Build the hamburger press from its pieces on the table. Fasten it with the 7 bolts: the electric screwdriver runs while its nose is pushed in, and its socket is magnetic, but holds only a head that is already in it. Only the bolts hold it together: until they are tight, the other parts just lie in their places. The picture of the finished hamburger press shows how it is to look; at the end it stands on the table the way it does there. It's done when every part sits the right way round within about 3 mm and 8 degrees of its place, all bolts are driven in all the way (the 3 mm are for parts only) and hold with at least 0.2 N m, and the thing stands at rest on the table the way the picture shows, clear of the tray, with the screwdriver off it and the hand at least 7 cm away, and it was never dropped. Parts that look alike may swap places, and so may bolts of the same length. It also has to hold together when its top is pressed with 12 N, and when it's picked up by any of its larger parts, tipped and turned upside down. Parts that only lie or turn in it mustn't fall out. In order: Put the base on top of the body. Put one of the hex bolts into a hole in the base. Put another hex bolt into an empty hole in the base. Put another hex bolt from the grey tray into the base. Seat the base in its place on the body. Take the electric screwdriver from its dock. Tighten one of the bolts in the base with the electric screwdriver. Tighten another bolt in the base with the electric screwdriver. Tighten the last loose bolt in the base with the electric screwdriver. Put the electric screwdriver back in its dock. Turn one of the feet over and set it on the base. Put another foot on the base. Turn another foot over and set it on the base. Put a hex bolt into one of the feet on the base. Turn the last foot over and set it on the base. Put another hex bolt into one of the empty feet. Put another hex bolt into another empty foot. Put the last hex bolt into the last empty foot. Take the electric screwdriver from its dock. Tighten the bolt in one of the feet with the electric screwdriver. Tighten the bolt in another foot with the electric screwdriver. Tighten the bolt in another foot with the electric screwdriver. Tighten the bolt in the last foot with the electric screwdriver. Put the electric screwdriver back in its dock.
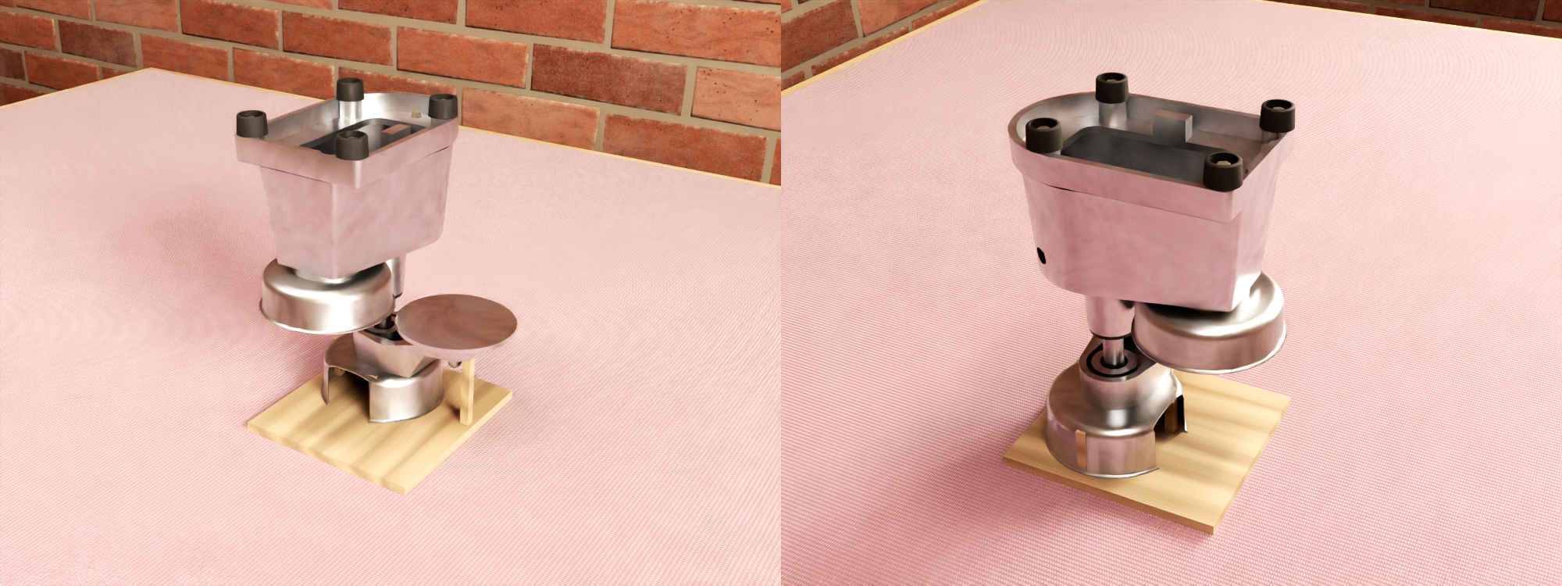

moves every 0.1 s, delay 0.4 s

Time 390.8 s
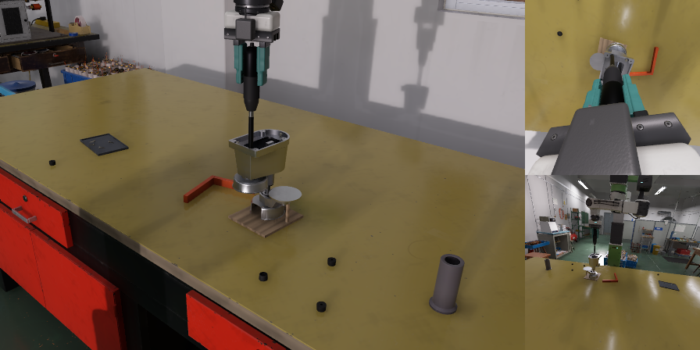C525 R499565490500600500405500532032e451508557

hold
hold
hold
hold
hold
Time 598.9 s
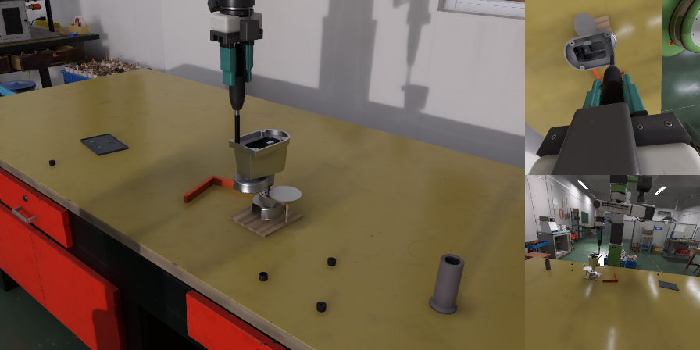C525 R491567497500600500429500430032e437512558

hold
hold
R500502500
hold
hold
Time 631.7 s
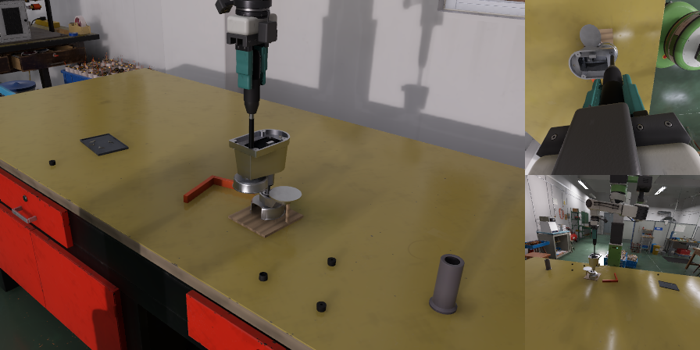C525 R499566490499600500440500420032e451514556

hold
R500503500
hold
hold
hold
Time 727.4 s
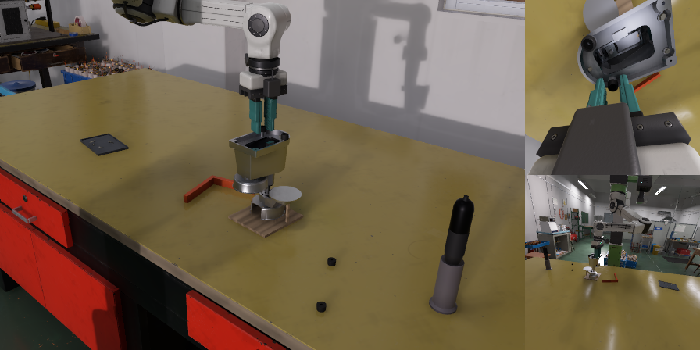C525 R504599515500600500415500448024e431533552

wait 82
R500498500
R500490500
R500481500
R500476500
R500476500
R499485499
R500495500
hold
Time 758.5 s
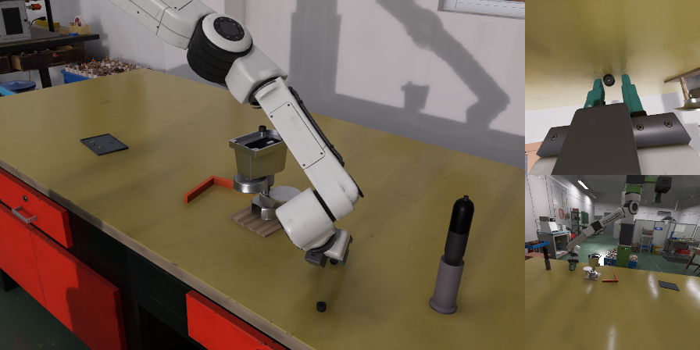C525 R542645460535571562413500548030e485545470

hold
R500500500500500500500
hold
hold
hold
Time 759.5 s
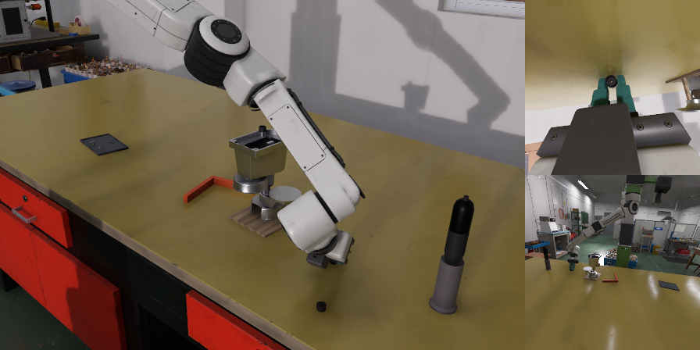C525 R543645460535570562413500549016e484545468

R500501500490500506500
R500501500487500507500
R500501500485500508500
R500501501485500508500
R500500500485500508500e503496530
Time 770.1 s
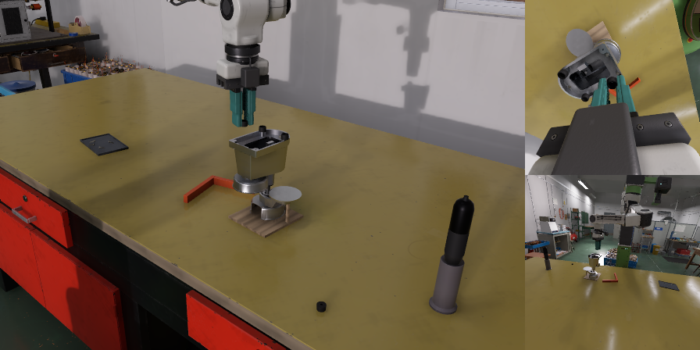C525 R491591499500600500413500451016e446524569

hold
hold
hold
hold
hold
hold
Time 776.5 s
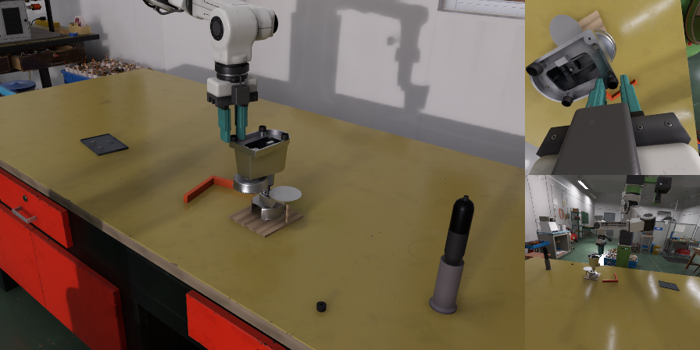C525 R489599500500600500414500449024e444528569

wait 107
R499497500
R499487501500499500500
R498479506499498499487
R492480521498495497500
R485485537497492494500e446485522
R481490546497490492500
R479493547496489492500
R477494547496489492500
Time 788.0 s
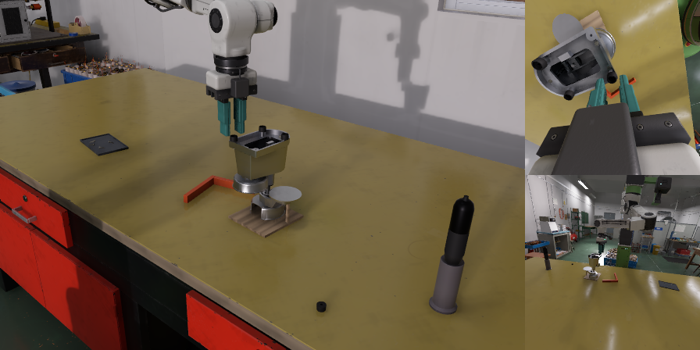C525 R488593502501600499415501447024e438524572

R476494547496489491500
R473498546496489491500
R470504544496489491500e420496482
R467511541496489492500
R464516538496489492500
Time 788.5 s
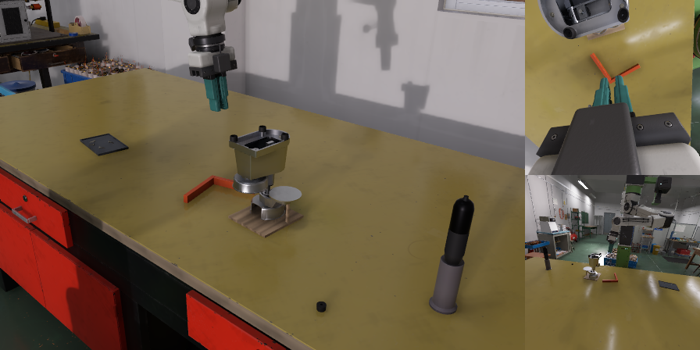C525 R477588526516599494428508431011e397519578

R464519535496489491500
R464521534496489491500
R464521533496489492500
R463521533496489492500
R463521532497489491500e467511459
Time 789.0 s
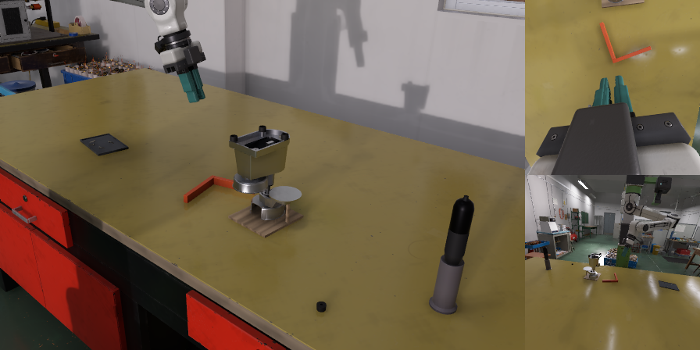C525 R460593549533594492445512418011e358520564

R462522531497489491500
R461522528496489492500
R460522524496489492500
R458521522496489491500
R457521520496489491500
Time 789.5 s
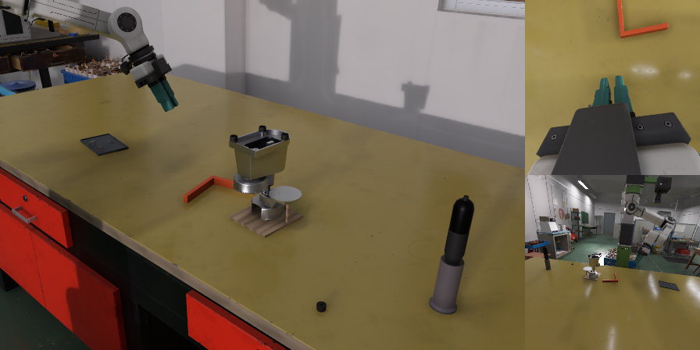C525 R441604566549587493465513407011e338527542

R456523519497489492500
R456524518497489492500e502525469
R456524517496489492500
R455523517496489492500
R456522516496489492500
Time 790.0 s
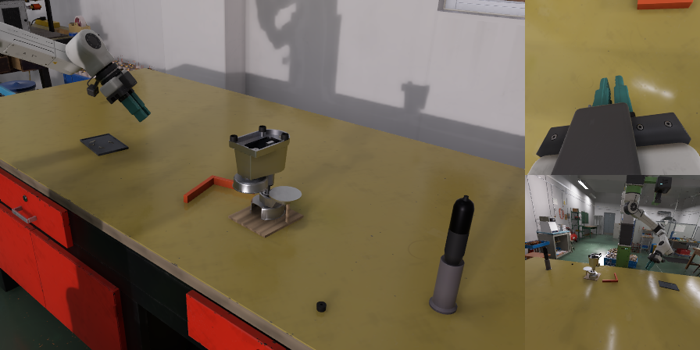C525 R419616579563578498486509401011e332541520

R459521514497490493500e512517496
R470520510498493495500
R482517506499495497500
R492509503
hold
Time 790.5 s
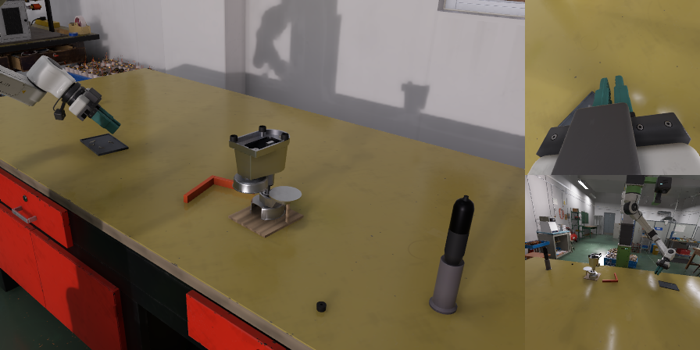C525 R396628588574567507507502400011e337553511

R500500500
hold
hold
hold
hold
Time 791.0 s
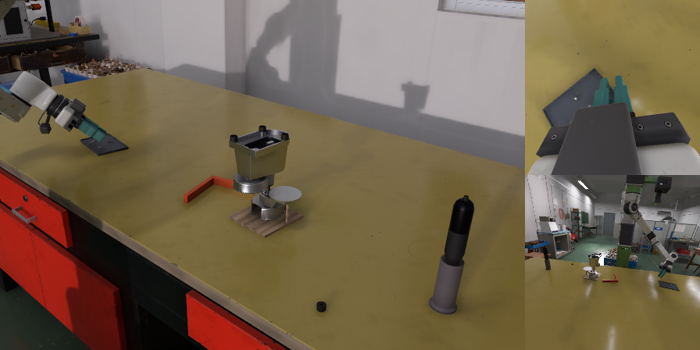C525 R388634590576564510513501401011e340556512

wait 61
R497504507
R492509516500501500500
R490513521500502500500
R490514522
R492514517
R496514509
R498510503
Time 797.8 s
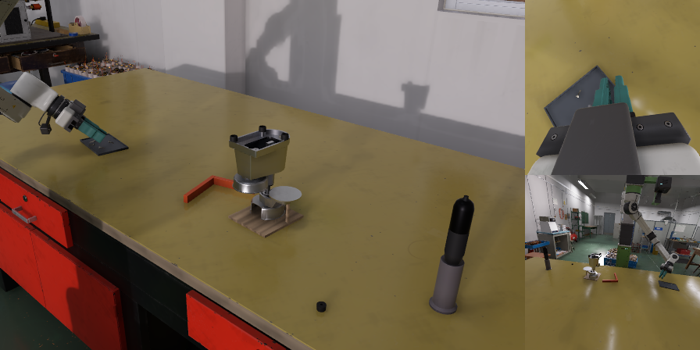C525 R386636595576564509512500401011e344557519

hold
hold
hold
hold
hold
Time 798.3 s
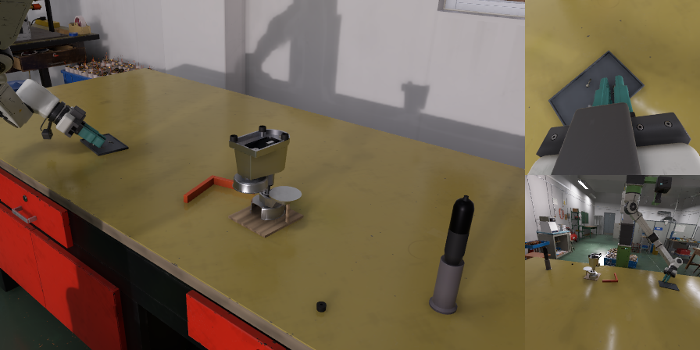C525 R384643601576564509511500401011e351559527

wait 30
R500501500
R499502499
R499503499499501500500
R499503500
R500502500500500500500
hold
hold
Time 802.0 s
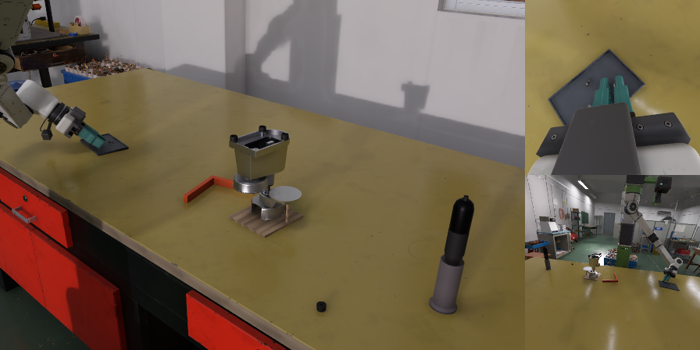C525 R383643600576564509511500401011e351559528

hold
R500500500500500500489
hold
hold
hold
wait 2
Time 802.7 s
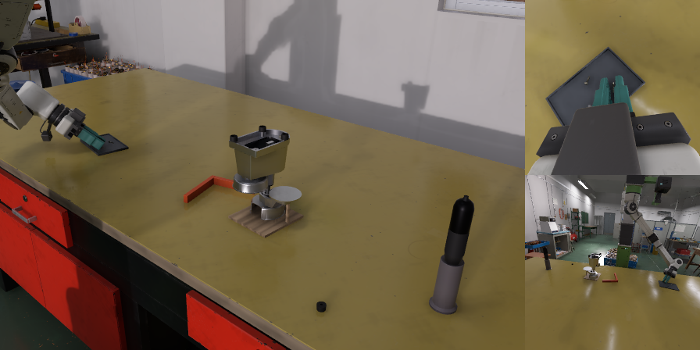C525 R383644600576564508511500401011e352560528

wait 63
R500495499
R501485499e484491492
R509478494500501503500
R520476486501503507500e475490472
R530476480502504509500
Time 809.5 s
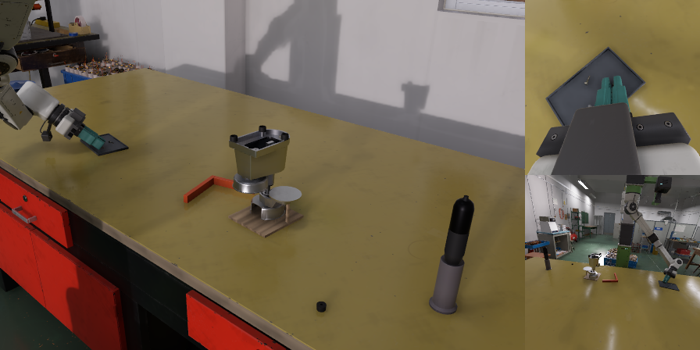C525 R383644600576564508510500401006e352559528

R535475476502504510500
R538475472502504511500e475475487
R539474470502504511500
R539473471502505511500
R539474472502505511500e486464521
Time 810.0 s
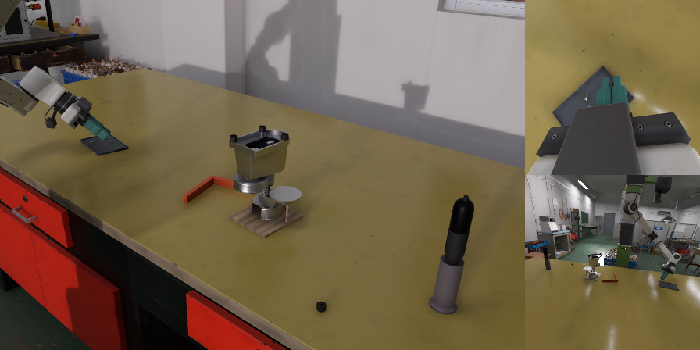C525 R393633594569572507507503400006e339553516

R538474472502505511500
R538474472502504511500
R539474472501504512500
R539474473501504512500
R538474475502504512500
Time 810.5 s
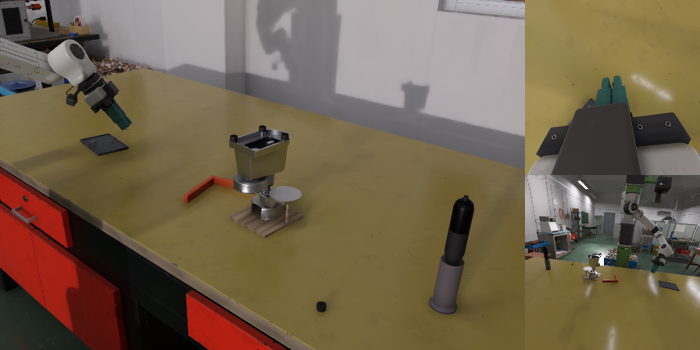C525 R413620579552585506498508400006e329535522

R538473476502504512500
R537473475502504512500
R537474474502504512500
R538475473502504512500
R540475472502504512500
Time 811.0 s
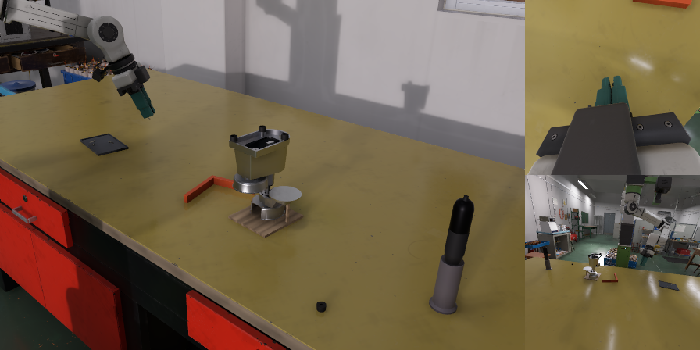C525 R433606564534594506488511401006e338525544

R541475471502504512500
R540477471502504512500e585496539
R539480471502504512500e590490532
R541484471502505512500
R542489470502505512500
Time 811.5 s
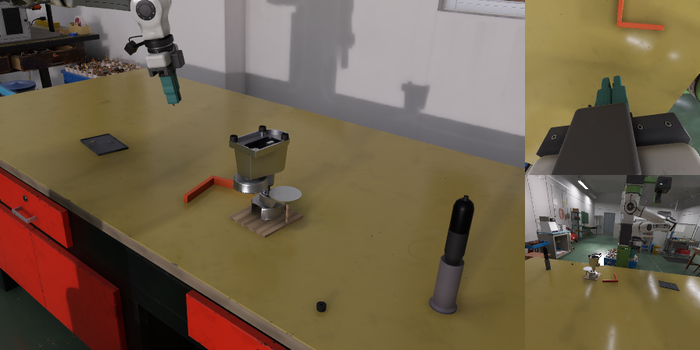C525 R453592550513599509478511403006e370526569

R543495469502504512500e594487500
R544500469502504512500e593476493
R544503469502505512500
R543506469502505511500e579487474
R542507468502504511500e574487467
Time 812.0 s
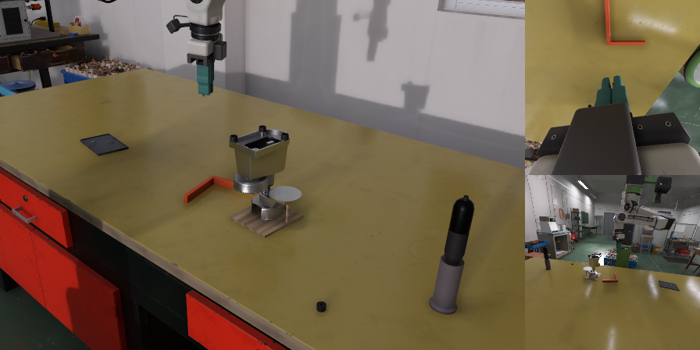C525 R475583535492599512468509406006e419521578

R543506468502504511500
R543507467502504511500e563495455
R543508468502504511500e559493450
R543507469502505510500
R537508473502504509500
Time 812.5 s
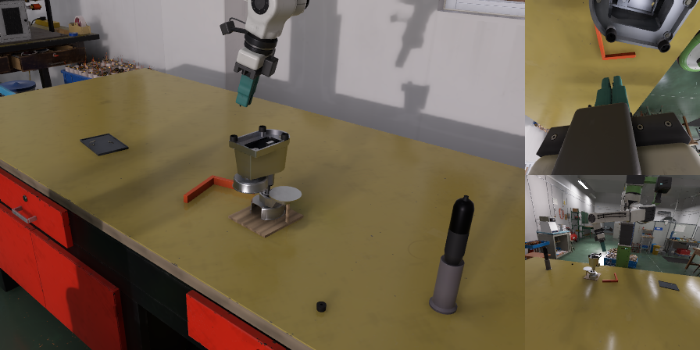C525 R498586518471594518460506409006e461515563

R523513482502503506500
R510515492
R502510498500501501500
hold
hold
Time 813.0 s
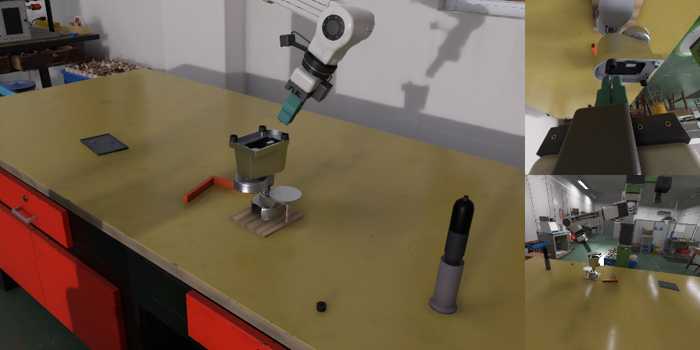C525 R519590502455586525453500412006e485516537

hold
hold
hold
hold
hold
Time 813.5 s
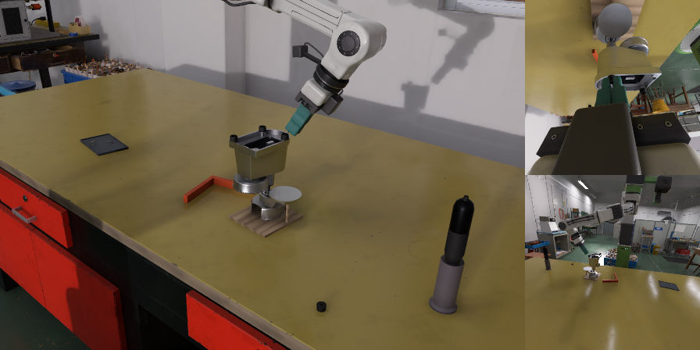C525 R520593501454585525452500412006e486517535

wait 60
R499500501
R498501502
R497501503
R496502503
R497503503
R498504502
R500504500
hold
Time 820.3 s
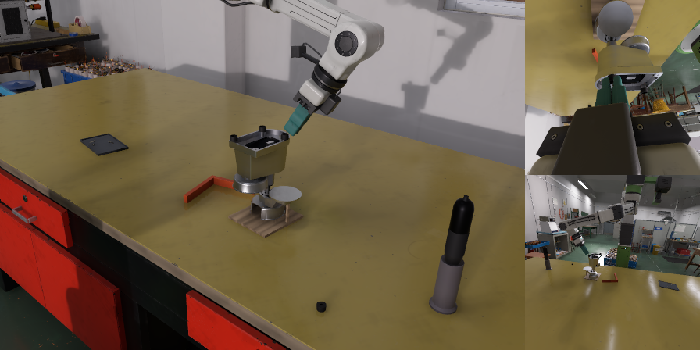C525 R519594502454585525452500413006e485518536

R500501499
R500501500
R500502500
R500502500
hold
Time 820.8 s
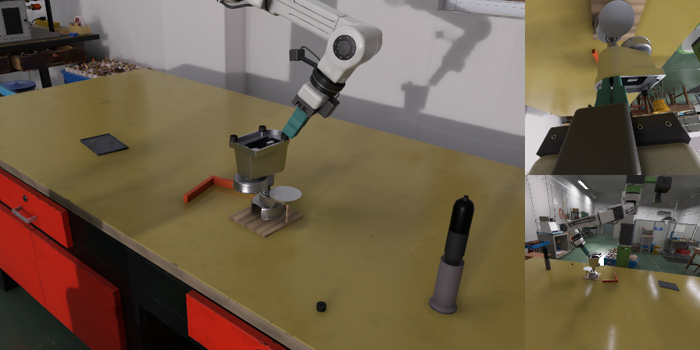C525 R519596503454585525452500413006e484519536

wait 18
R500500500
R500499500
R499498500
hold
hold
R500500499
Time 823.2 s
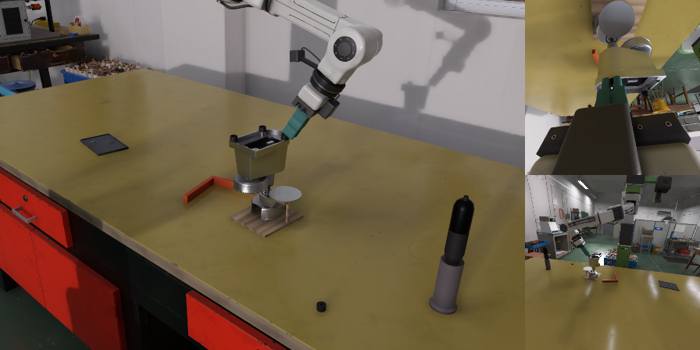C525 R519596503454585526452500413006e484519536

R500501499e501497500
R500502500
R500501500
R499501500
hold
hold
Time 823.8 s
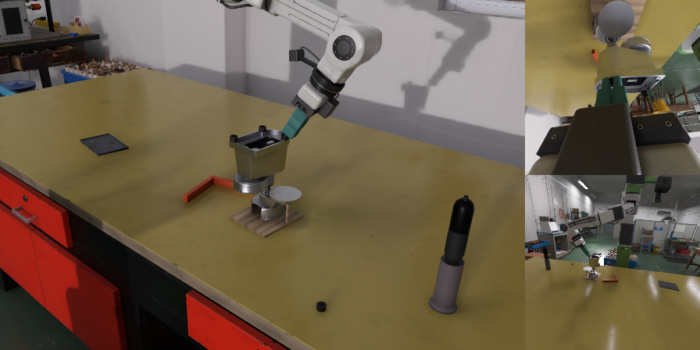C525 R519596502454585525452500413006e485518536

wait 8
R500500500500500500514
R500500500500500500505
hold
hold
hold
hold
hold
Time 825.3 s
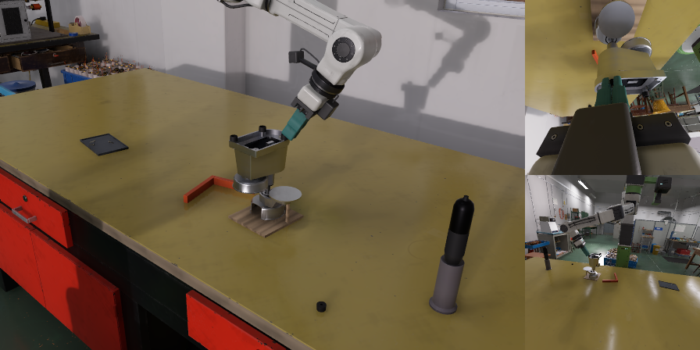C525 R518597503454585525452500412006e485519536

hold
hold
hold
hold
hold
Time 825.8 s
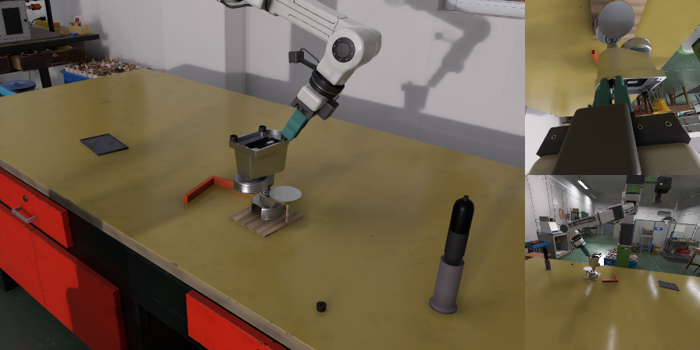C525 R518597503454585525452500412011e485519536

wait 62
R500499500
hold
hold
Re500504503
R500499500
Re500507504
R500498499
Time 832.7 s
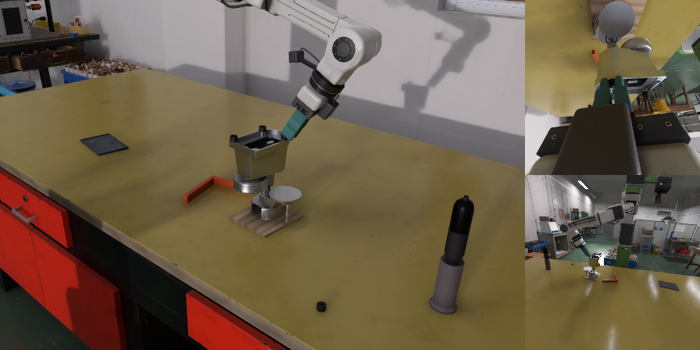C525 R518596503454585525452500412011e485518536

Re500510505
Re500510505
Re500512505
Re500509505
Re500510505
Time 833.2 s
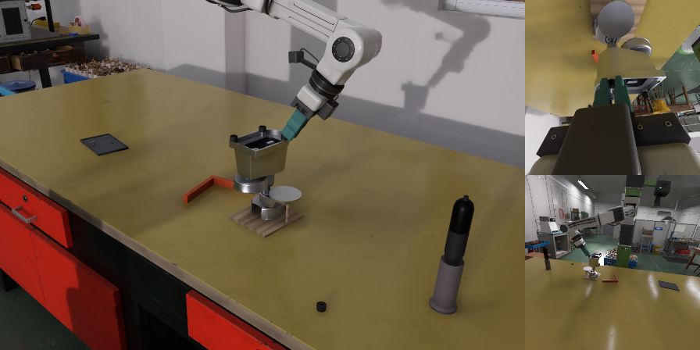C525 R519596502454585525452500412011e484522538

Re500510504
Re500510504
Re500509503
Re500509503
hold
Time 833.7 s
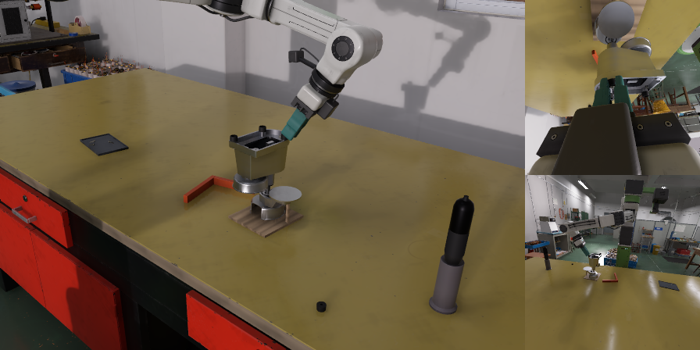C525 R518596502454585525452500413011e484527540

R500500500e499509502
hold
Re500509502
R500499500
hold
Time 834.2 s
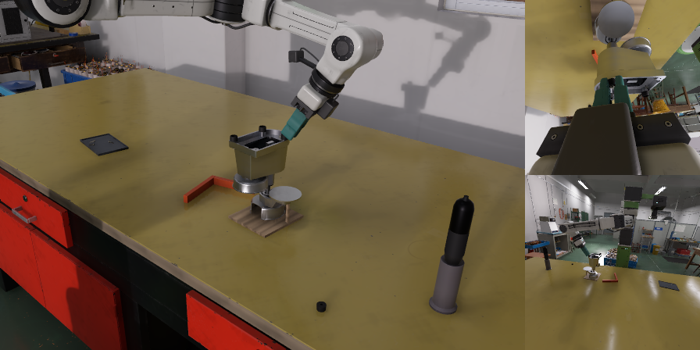C525 R518596502454585525452500412011e484532541

R500500500
hold
hold
hold
hold
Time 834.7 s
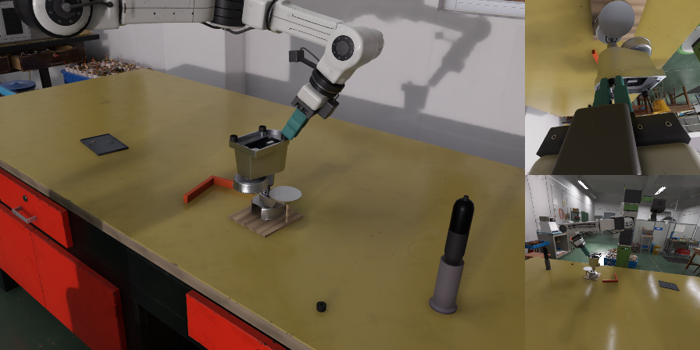C525 R518596503454585525452500412011e484534541

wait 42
R500497500
R500488499e500487501
R500480496499501498535e500475500
R503480484496507494500e501473498
R506485470492514491500
R507491458488520488500
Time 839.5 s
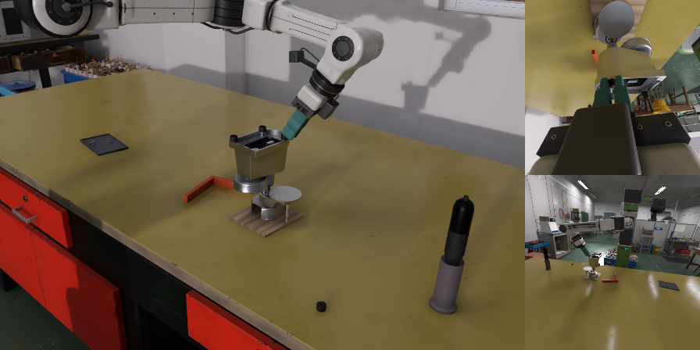C525 R519595502454585525452500412011e484532541

R506497453487522486500e503497496
R507500452486524486500
R508508451487525488500
R509519454488525491500
R509525458490525493500e509518484
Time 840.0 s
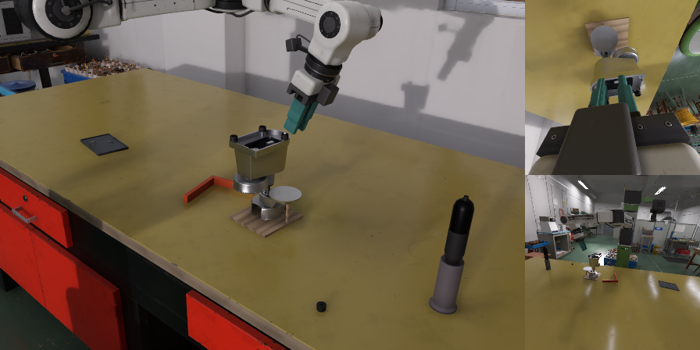C525 R521588486476595521430498429029e485524539

R508533462493524496500
R507537465497523498500
R507540467503523499500
R508538467509522499500
R507535466516521499500e521505437
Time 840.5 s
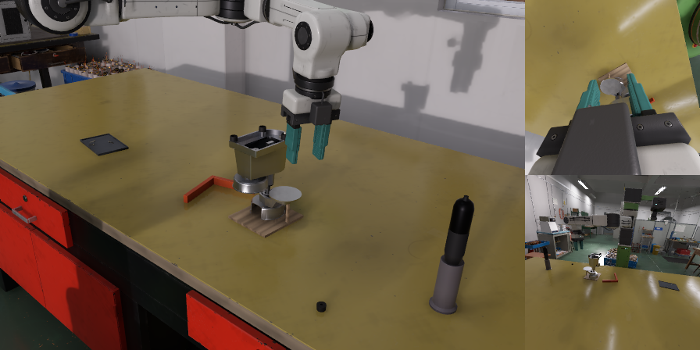C525 R525598463497600507405499467046e490531532

R506531468522520499500
R505528469525519497500
R505527469525518496500
R505528470525517494500
R505527472524517493500
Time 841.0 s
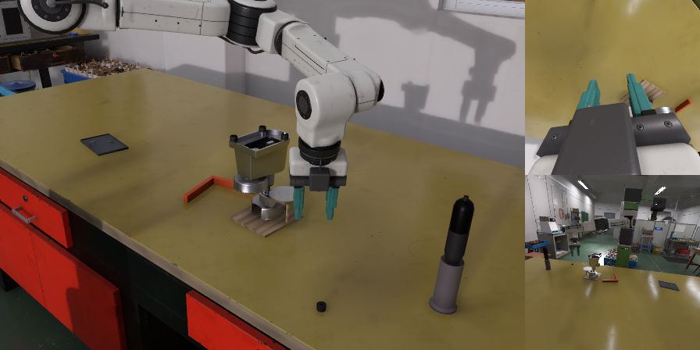C525 R529618445503596528400501507046e499538503

R504524475522516492500
R503522478518514493500
R501519484513510495500
R500516492508506497500
R500510497
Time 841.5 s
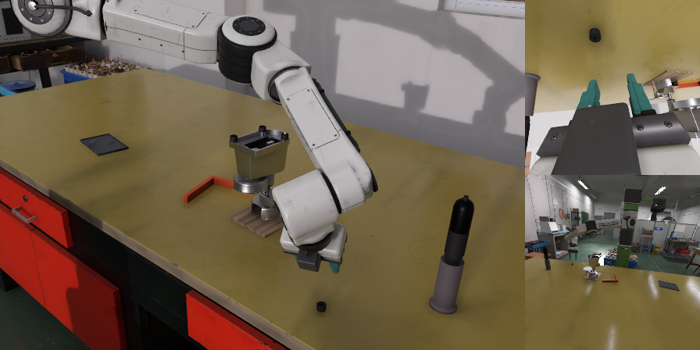C525 R532632430526574562408501539046e495547462

hold
hold
hold
hold
hold
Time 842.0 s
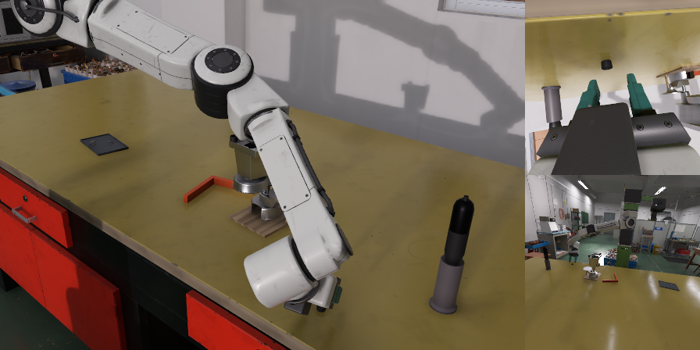C525 R532639425536564567412499548046e488554450

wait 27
R500500500500500499484
R501506499
R502512498
R501514498
R500513499
R500508500
hold
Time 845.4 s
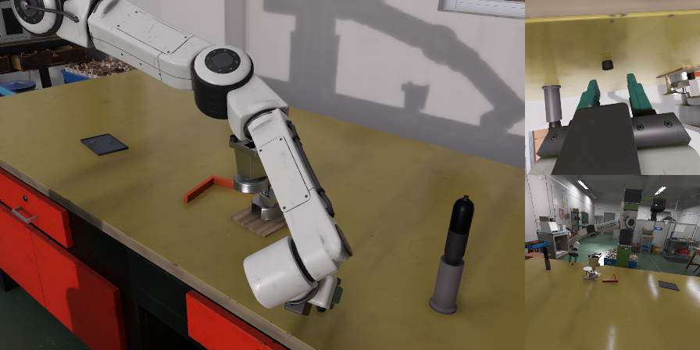C525 R532641425537564567412500548046e487556448

R500500499
R500500499500500500481
hold
hold
hold
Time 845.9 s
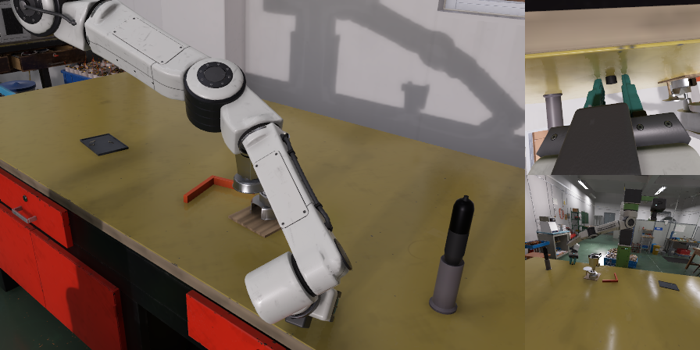C525 R532645425537564568412500548030e485559447

R500500500498500501500
R500499500494500503494e511490513
R501499500489500506500
R501499502486500508500
R501499501484500509500
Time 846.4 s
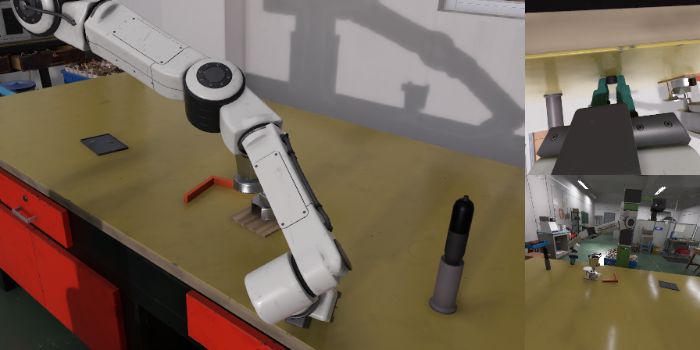C525 R532645424537564568412500548016e485559447

R500500501484500509500
R500500501484500509500
R500500501483500509500
R501500500483500509500e507498535
R500502500483500509500
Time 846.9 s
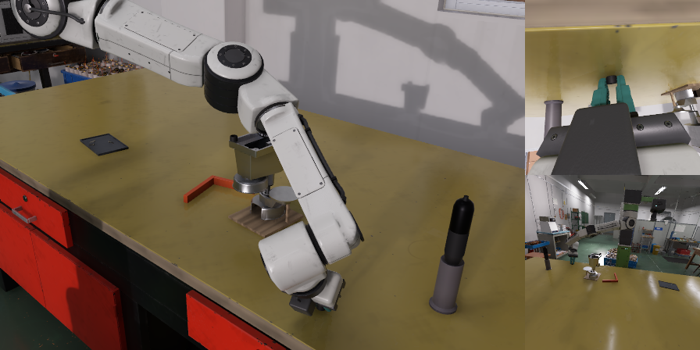C525 R533645424528581551412500548016e494553463

R499502500484500508500
R499502501484500509500
R500501500484500509500
R500501500483499509500
R499501500483499509500
